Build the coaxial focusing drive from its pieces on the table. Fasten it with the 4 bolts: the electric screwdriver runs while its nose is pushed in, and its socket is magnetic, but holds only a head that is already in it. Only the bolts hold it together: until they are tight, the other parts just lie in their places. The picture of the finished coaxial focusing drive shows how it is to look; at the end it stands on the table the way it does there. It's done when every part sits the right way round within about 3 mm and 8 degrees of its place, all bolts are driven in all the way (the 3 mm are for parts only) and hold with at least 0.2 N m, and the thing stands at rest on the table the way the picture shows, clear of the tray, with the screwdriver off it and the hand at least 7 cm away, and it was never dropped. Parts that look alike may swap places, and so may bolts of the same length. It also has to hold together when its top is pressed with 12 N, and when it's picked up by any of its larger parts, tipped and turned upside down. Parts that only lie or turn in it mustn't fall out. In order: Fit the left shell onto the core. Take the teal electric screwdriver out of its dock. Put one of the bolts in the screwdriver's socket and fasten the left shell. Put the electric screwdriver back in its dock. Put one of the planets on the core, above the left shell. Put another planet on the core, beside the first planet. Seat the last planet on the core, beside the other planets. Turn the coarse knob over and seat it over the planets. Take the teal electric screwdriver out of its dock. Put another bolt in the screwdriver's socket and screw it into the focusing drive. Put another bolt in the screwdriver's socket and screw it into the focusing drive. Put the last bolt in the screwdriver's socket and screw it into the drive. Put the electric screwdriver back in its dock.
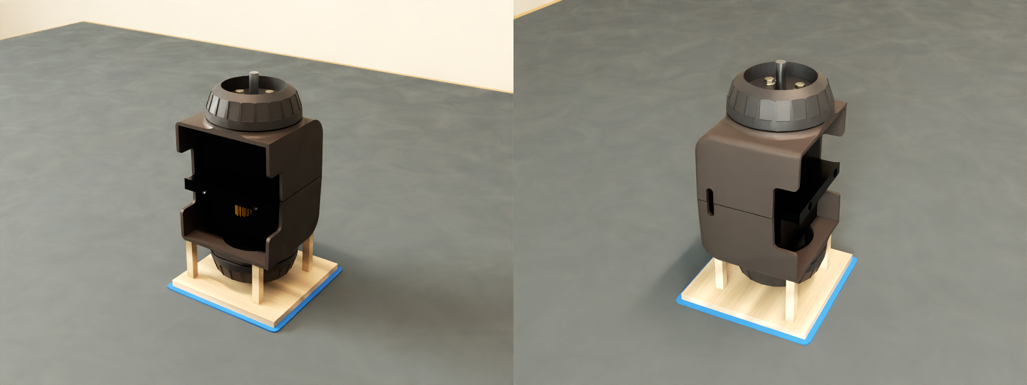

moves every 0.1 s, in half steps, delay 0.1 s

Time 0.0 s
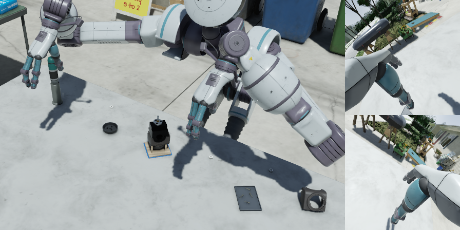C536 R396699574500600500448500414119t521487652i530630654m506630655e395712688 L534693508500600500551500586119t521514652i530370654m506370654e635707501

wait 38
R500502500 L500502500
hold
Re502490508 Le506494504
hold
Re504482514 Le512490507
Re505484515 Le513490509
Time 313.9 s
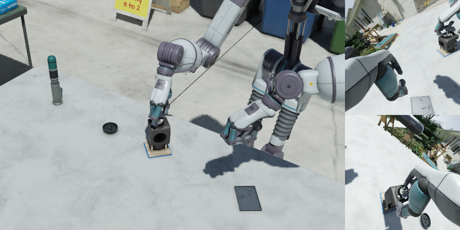C536 R501740570501600500458500409039t522517645i522599646m508554592e552731690 L565715508500600500594500534008t524462633i526422635m509445593e701631507

R496494491500512500500e474488506
R496496491501520502500i500501500e479490503
R498498490500526500500e492496493
R498498486500530500500e492496488
R495498485500534500500e493494486
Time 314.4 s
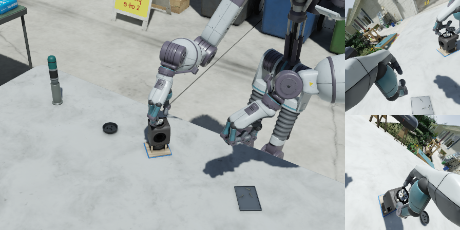C536 R500739568501600500447501415039t522517645i522599646m508554592e548729689 L565715508500600500594500534008t524462633i526422635m509445593e701631507

R495498485501534502500e496494482
R496496486500534500500e492492482
R499500489500530500500e485490487
R498496490501524502500e482490489
R498500492501516502500
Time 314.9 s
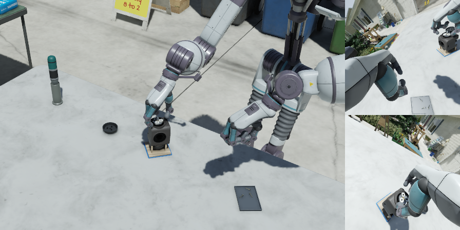C536 R499738565501600500425501434039t522517645i522600646m508554592e546727685 L566715508500600500594500534008t524462633i526422635m509445593e701631507

R498510496e496498497
R499514498
R497510499
R497508499
R495504498
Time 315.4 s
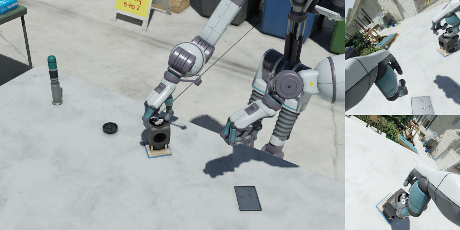C536 R499740564500600500420501440039t522517645i522600646m508554592e544726684 L565715508500600500594500534008t524462633i526422635m509445593e701631507

R493500499
R491500500
hold
R496502500
hold
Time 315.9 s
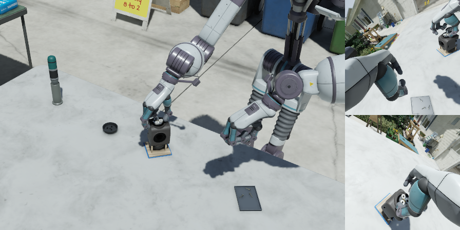C536 R497740563500600500420501440040t522516645i522600646m508554592e544726684 L565715508500600500594500534008t524462633i526422635m509445593e701631507

hold
R499500503t500501500
hold
hold
R498500501
R499500503
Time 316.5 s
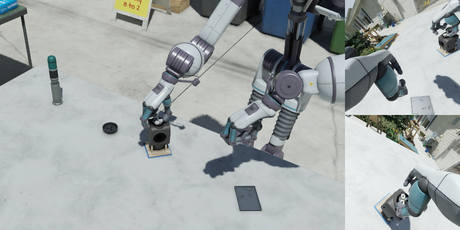C536 R497740564500600500420501440040t522517645i522600646m508554592e544726684 L565715508500600500594500534008t524462633i526422635m509445593e701631507

hold
hold
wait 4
Rt499500500
hold
hold
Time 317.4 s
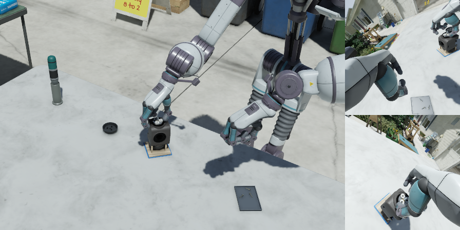C536 R497740564500600500420501440039t522517645i522600646m508554592e544726685 L565715508500600500594500534008t524462633i526422635m509445593e701631507

Rt499501500
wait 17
Rt500500499
hold
hold
hold
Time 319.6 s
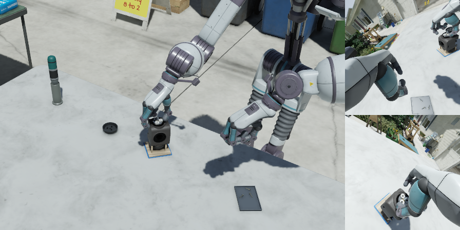C536 R497740564500600500420501440040t522517644i522600646m508554592e544726685 L565715508500600500594500534008t524462633i526422635m509445593e701631507

hold
hold
hold
Rt499500501
hold
hold
hold
Rt500501500
hold
hold
hold
Rt499501499
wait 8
R504500500498500501500t500500501
R507498501
R509496500
R506492499500498500500
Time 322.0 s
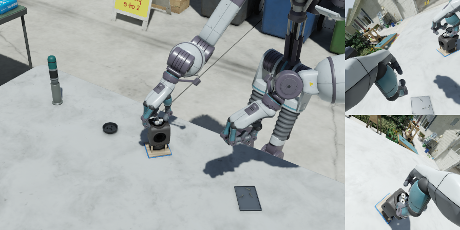C536 R498740564500600500420500440039t522517645i522600646m508554592e544727685 L565715508500600500594500534008t524462633i526422635m509445593e701631507

R501492502500490500500
R496494506500480500500
R493496510500470500500
R494496511500466500500t500500499
R492494511499464498500
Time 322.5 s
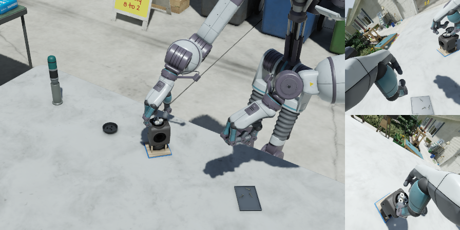C536 R498739565499600500430499428039t522517646i522600646m508554592e542725688 L565715508500600500594500534008t524462633i526422635m509445593e701631507

R493494508499462498500
R492496506499462498500
R493498503499464498500
R488500499499464498500
R487498495499462498500
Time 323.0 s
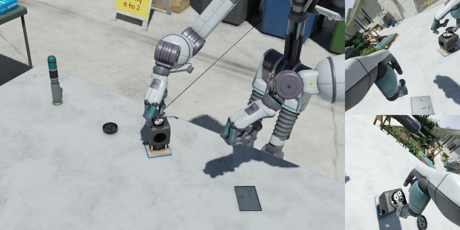C536 R496738567500600500457500410039t522517645i522600646m508554592e533721695 L565715508500600500594500534008t524462633i526422635m509445593e701631507

R486500493500462500500
R487502491499464498500
R487504491499464498500
R489502490499466498500
R491500491500472500500
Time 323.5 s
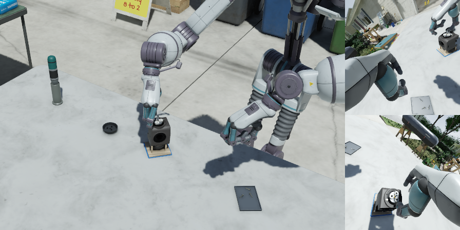C536 R493738565500600500488500401039t522517645i522600646m508554592e525715695 L565715508500600500594500534008t524462633i526422635m509445593e701631507

R494502492500480500500
R496506495
R500510500499496498500
R503512501
R502512499
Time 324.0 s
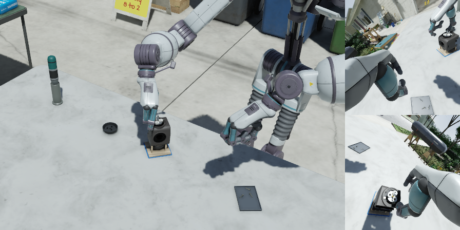C536 R492739564500600500500500400039t522517645i522600646m508554592e522712694 L565715508500600500594500534008t524462633i526422635m509445593e701631507

R505506496
R506502495
R508500494
R506500495
hold
